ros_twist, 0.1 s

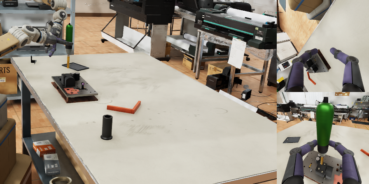R 498 -57 1014, 68 69 -26, 71 -71 -1, 27, tips 0 -21 145, 0 22 146. L 346 196 892, -15 -57 -80, 20 78 -59, 34, tips 0 29 146, 0 -22 146. Base. Camera 833 -2004 1457, 2 94 -33, 100 1 8

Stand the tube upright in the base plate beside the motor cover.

right_twist: {linear: {x: 0.000, y: 0.000, z: 0.000}, angular: {x: 0.00, y: 0.00, z: 0.00}}
right_gripper: {position: 0.012}
right_thumb: {thumb_x: 0.000, thumb_y: 0.000, thumb_z: 0.000}
right_index: {index_x: 0.000, index_y: 0.000, index_z: 0.000}
left_twist: {linear: {x: -0.082, y: 0.123, z: -0.037}, angular: {x: -0.06, y: -0.49, z: -1.50}}
left_gripper: {position: 0.000}
left_thumb: {thumb_x: 0.000, thumb_y: -0.054, thumb_z: -0.020}
left_index: {index_x: 0.000, index_y: 0.062, index_z: -0.032}
cmd_vel: {linear: {x: 0.000, y: 0.000}, angular: {z: 0.00}}
